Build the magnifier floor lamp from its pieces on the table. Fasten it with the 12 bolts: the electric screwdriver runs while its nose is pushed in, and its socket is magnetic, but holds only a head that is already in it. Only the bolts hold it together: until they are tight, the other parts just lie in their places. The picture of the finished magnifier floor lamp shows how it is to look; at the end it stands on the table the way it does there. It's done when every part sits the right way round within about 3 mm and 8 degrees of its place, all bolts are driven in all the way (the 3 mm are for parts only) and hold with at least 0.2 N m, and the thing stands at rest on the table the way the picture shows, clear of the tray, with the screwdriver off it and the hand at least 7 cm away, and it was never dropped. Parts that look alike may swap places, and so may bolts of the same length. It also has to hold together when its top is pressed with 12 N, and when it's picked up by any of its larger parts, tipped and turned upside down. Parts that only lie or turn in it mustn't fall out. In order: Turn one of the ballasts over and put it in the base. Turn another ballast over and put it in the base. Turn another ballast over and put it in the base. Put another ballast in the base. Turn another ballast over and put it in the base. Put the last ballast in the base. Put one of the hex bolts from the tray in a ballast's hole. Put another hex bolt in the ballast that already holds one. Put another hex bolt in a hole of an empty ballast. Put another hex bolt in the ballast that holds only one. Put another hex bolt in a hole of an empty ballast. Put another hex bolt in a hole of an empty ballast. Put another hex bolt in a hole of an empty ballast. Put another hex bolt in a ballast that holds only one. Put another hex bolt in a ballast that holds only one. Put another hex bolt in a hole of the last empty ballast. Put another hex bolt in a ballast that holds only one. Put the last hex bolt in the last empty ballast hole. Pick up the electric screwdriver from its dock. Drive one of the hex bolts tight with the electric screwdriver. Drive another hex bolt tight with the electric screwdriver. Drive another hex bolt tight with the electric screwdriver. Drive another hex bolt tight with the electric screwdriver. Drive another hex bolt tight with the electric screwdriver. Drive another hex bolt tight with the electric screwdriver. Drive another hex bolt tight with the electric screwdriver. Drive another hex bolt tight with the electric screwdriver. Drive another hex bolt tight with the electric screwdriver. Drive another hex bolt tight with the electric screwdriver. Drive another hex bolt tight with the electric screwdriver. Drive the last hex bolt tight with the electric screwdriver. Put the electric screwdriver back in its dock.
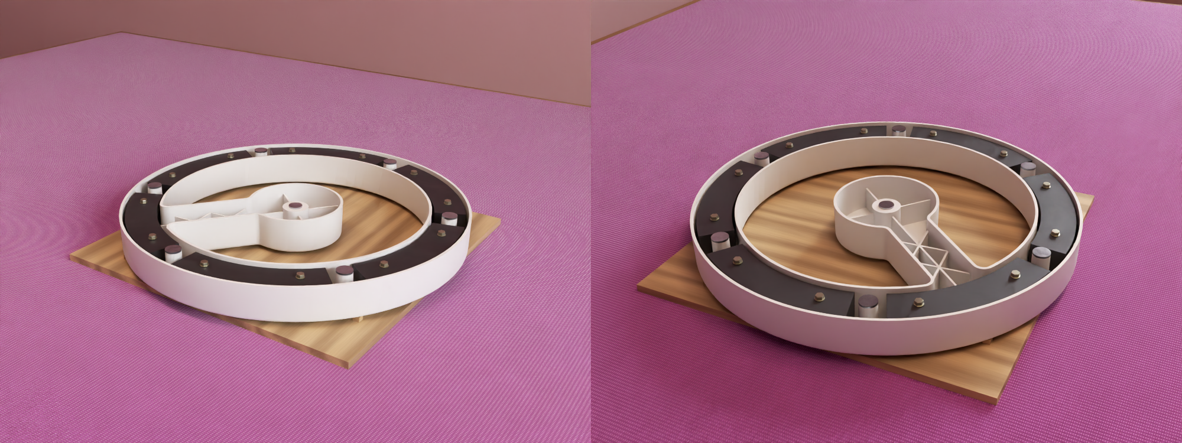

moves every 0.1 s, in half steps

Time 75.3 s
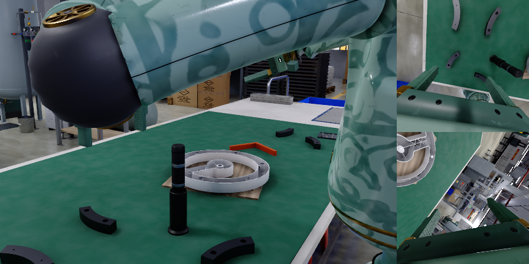C515 R535524521409538518458425449110e656487512 L470542390500600500555500584110e482510323

R499560514390570492500e471548509
R493552505396566495500
R490542497406564496500
R491542493412564494500e457542510
R495538488420562491500
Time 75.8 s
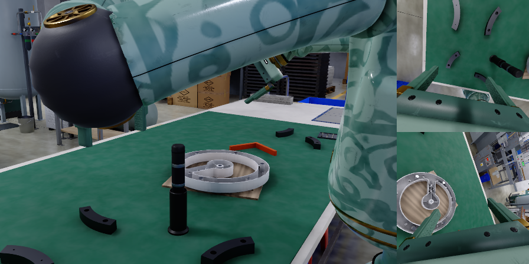C515 R533538520426564522456429555110e646500514 L470542390500600500555500584110e482510323

R502538482427560483500
R508536475434560480500
R513534471442558477500
R515528469450552473500
R517520469456548472500
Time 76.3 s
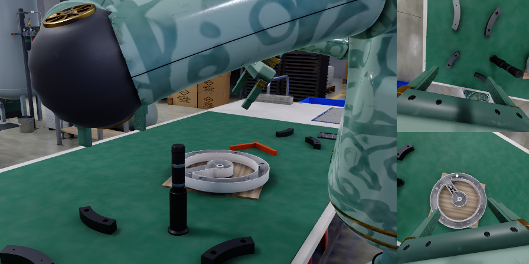C515 R535546513450585513487477596110e633507516 L470542390500600500555500584110e482510323

R519514468462546473500e455512504
R517508467470542473500
R515502469476538474500e456510500
R514496473480534474500e458510498
R514494477484532476500e462508499
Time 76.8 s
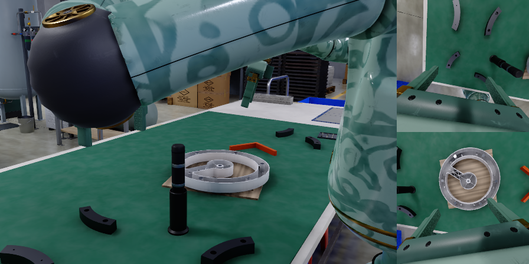C515 R539548505476597502523504597110e622509516 L469542390500600500555500584110e482510323

R510492481490528479500e462504499
R508490483494522481500e466502499
R505488484495520484500e468500497
R503488488497518486500e470500497
R501488490499516488500e474500498
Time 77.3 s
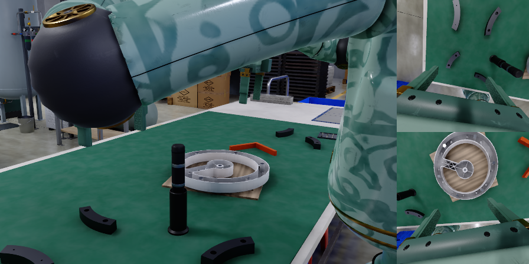C515 R541545500494600499546504588110e613510516 L470542390500600500555500584110e482510323

R501490492501512490500e478500498
R500488496501510494500
R501490494501508494500e486500499
R500494496500506496500
R498496498500504498500
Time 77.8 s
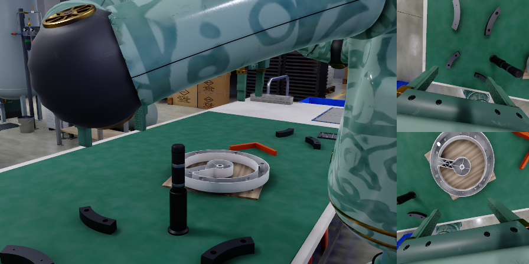C515 R541542499499600500554500584110e608510515 L469542390500600500555500584110e482510323

hold
hold
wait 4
R502498498 L502498498
hold
R500496500e494506503
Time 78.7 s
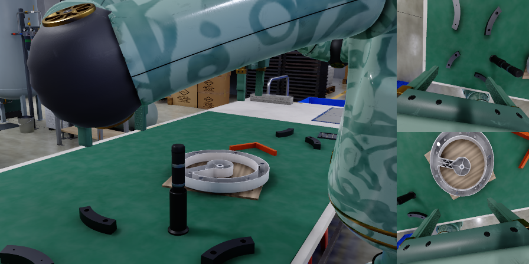C515 R541542498500600500554500584110e608509516 L470541390500600500555500584110e482509322

L500498500
Re493506511 Le486506501
Re493504515 Le482506500
Re492506517 L502498500e482508500
Re493504515 Le482506500
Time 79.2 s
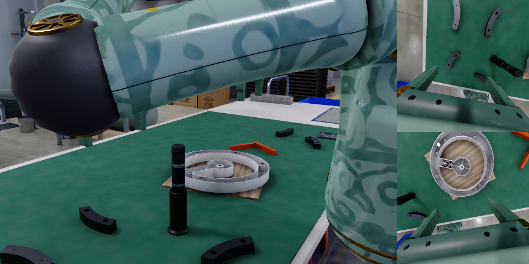C515 R541542499500600500554500584110e606511519 L470541390500600500555500584110e479511322

Re491506513
Re491508513
hold
Re493506509 L500500498e488506501
R502500498
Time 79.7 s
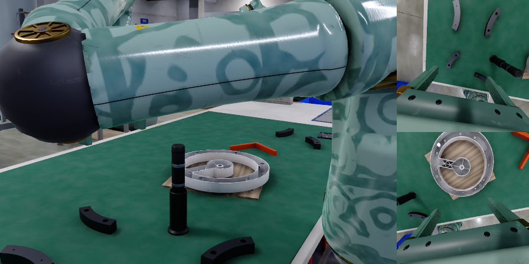C515 R541542498500600500554500584110e604513522 L470541390500600500555500584110e475513323

R502504498500500498500e493508511 L500504500e488508503
hold
R500502500
hold
hold
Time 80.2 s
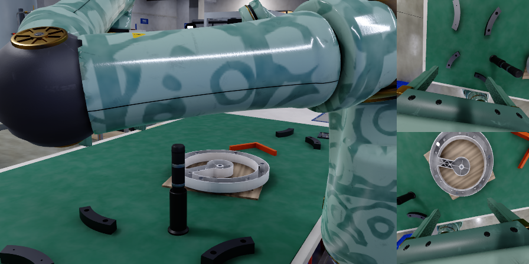C515 R541542498500600500554500584110e603514523 L470541390500600500555500584110e474514323

hold
R500500500
hold
hold
R500508500e509476507 L502508500e499474490
R500524500e519456512 L500524500e496456480
